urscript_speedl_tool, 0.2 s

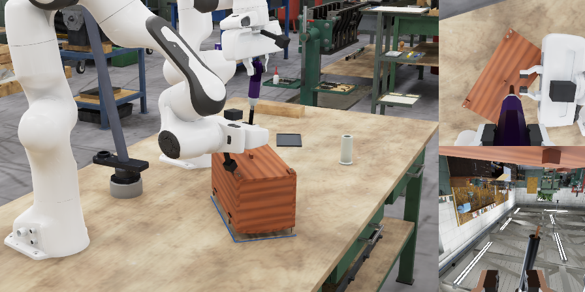R 73 474 1583, 69 7 72, -73 0 69, 24. L 94 326 1603, 12 99 -11, -69 0 -72, 28. Camera 757, 0 32 95, 100 1 0

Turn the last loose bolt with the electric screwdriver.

speedl(in_tool([0.000, 0.000, 0.000, 0.00, 0.00, 0.00]), a=5) # right
rq_move(178) # right
speedl(in_tool([0.000, 0.000, 0.000, 0.00, 0.00, 0.00]), a=5) # left
rq_move(255) # left
